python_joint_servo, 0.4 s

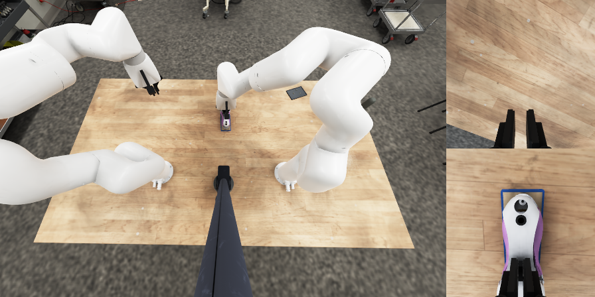R joints 70 13 -27 128 9 41 -145, 393 -8 83, -1 -1 -100, -5 100 -1, 5. L joints 26 -34 -20 140 -11 72 -139, 378 317 261, 0 0 -100, -46 89 0, 12. Camera -104 1 782, 36 0 -93, 1 -100 0
right.servo_j([1.227, 0.231, -0.463, 2.239, 0.155, 0.715, -2.533])
right.gripper.move(0.005)
left.servo_j([0.462, -0.585, -0.346, 2.443, -0.200, 1.261, -2.433])
left.gripper.move(0.012)

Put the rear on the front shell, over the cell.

right.servo_j([1.252, 0.226, -0.467, 2.260, 0.114, 0.679, -2.486])
right.gripper.move(0.000)
